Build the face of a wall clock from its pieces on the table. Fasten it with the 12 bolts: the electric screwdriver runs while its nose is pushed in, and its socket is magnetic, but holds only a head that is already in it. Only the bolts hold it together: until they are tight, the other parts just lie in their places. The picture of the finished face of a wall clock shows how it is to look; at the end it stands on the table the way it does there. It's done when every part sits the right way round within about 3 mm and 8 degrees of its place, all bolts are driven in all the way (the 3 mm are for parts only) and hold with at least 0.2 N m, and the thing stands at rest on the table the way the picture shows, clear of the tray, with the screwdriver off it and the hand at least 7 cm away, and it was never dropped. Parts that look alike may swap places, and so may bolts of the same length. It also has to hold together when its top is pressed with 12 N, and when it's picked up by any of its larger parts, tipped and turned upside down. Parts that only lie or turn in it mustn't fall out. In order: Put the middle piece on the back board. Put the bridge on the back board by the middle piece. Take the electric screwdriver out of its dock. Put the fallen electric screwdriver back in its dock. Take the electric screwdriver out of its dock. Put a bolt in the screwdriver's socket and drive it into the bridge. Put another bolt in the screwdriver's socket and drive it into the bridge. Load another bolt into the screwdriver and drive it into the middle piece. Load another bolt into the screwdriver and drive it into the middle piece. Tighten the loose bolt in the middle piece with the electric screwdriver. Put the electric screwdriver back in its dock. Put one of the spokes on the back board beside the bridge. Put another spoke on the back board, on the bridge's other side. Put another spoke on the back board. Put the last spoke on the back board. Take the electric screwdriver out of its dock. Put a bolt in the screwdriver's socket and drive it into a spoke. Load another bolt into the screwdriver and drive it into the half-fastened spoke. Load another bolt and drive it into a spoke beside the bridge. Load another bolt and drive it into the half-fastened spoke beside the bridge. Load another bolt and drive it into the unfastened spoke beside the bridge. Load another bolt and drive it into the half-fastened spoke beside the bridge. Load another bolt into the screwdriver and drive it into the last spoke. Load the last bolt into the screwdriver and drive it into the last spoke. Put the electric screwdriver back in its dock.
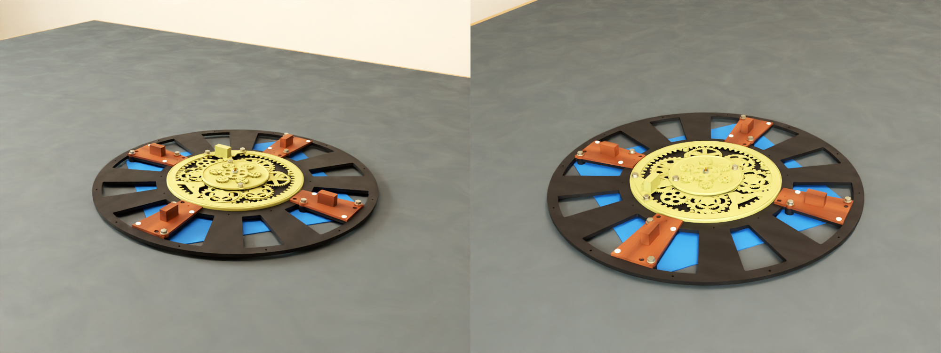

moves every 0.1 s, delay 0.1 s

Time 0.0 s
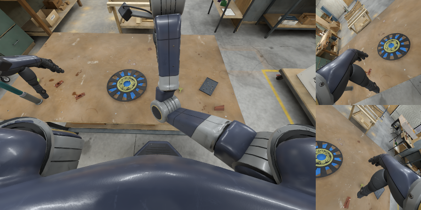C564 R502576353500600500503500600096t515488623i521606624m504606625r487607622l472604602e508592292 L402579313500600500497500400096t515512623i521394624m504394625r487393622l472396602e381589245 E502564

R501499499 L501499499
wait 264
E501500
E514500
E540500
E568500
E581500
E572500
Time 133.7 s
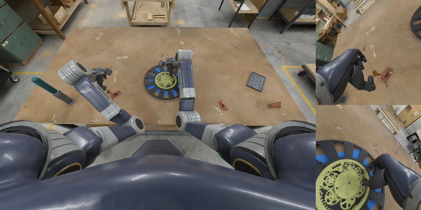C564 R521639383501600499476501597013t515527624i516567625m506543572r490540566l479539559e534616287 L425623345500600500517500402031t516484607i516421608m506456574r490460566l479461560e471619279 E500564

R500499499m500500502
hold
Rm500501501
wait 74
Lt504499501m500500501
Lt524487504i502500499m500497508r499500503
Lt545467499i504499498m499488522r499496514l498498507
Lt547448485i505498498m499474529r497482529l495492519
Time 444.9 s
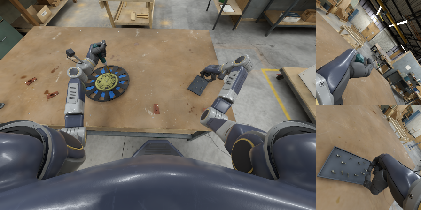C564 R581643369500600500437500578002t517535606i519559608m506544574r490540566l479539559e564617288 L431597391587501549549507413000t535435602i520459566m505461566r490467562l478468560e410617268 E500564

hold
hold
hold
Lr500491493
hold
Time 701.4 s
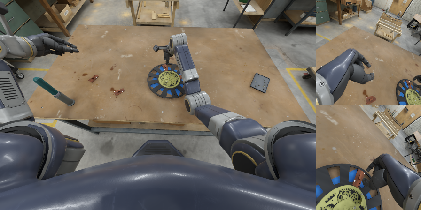C564 R515630400499600502480498598014t515527624i515567625m506544574r490540566l478539559e544604303 L407577359565567537557490419008t515471624i516441625m506457574r490460566l479461560e388598261 E500564

L484500514484491520500t500501501i499492502m500500501r500500501l500500501
L486503513484491520500r500500502l500500502
L488509512486492518500r500500502
L486522513489494515500e500483515
L485535513492495511500
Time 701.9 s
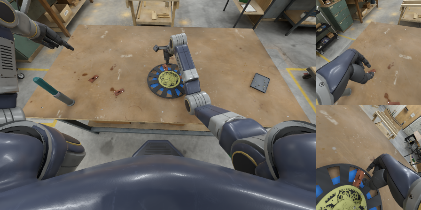C564 R515630400499600502480498598014t515527624i515567625m506544574r490540566l478539559e544604303 L397581366532592522573491432007t515469624i516438625m506457574r490460566l478461560e381577273 E500564

R500499499 L488543510493496509500
L493546507494497508500e506512504
L495547506495497508500
L494547506495496508500
L494547506494496507500e508511508
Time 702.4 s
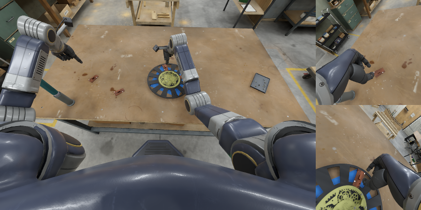C564 R514630400499600502480498598014t515527624i515567625m506544574r490540566l478539559e544604303 L390606371515598511578495438008t515470624i516437625m506457574r490460566l478461560e384580276 E500564

L494546506494497507500
L493544506495497508500
L494539505495497507500e510507511
L496528503497498505500
L498516502498499503500
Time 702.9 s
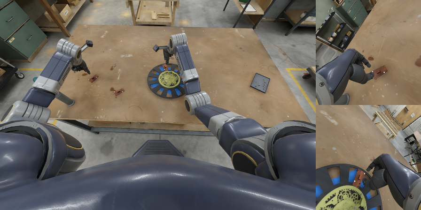C564 R514630400499600502480498598014t515527624i515567625m506544574r490540566l478539559e544604303 L385630374502600501582499443008t515470624i516437625m506457574r490460566l478461560e388586281 E500564

L500507500
R501499499
hold
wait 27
L501500499
L501503499
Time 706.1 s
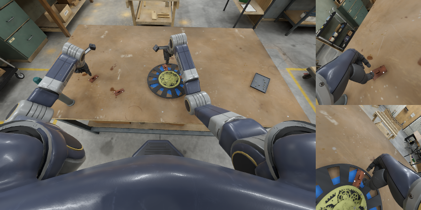C564 R514630400499600502480498598014t515527624i515567625m506544574r490540566l478539559e544604303 L385633375500600500582500443008t515470624i516437625m506457574r490460566l478461560e390587282 E500564

L502509499500500501500
L504516500
L504518500
L503515499
L502511499
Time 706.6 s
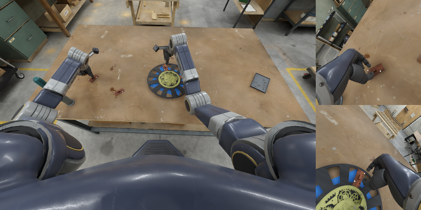C564 R514630400499600502480498598014t515527624i515567625m506544574r490540566l478539559e544604303 L386639375500600500582500443008t515470624i516437625m506457574r490460566l478461560e391590282 E500564

L501506499
L500502499
hold
hold
L501499499t500497500i500502500
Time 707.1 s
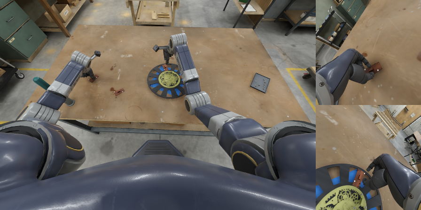C564 R514630400499600502480498598014t515527624i515567625m506544574r490540566l478539559e544604303 L386643375500600500582500443008t515470624i516437625m506457574r490460566l478461560e392592282 E500564

Lt499495500i500505500
hold
Lt500496500i501505500
Lt500496500i500505500
Lt500496500i500505500
Lt500499499i500502499
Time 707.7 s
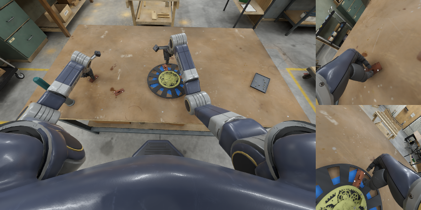C564 R514630400499600502480498598014t515527624i515567625m506544574r490540566l478539559e544604303 L386643375500600500582500443000t515464625i516443626m506457574r490460566l478461560e392592282 E500564

Lt501494498i501507497m500500499r500500499l501500499
Lt501489496i502511495m500500497r500500497l501500497
Lt501487495i502512495
Lm500500497r500500497l501500497
Lt502488496m500500497r500500497
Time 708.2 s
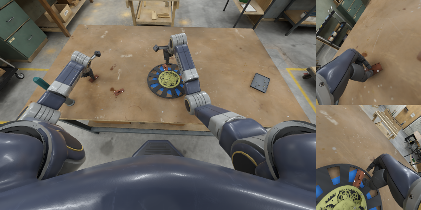C564 R514630400499600502480498598014t515527624i515567625m506544574r490540566l478539559e544604303 L386643375500600500582500443000t515463624i516445625m506456572r490460563l479461557e392592282 E500564

Lm500500497r500500497l500500498
Lm500500497r500500497l500500498
Lm500500497l500500498
Lm500500497r500499497l500499498
Lm500500497l500499498
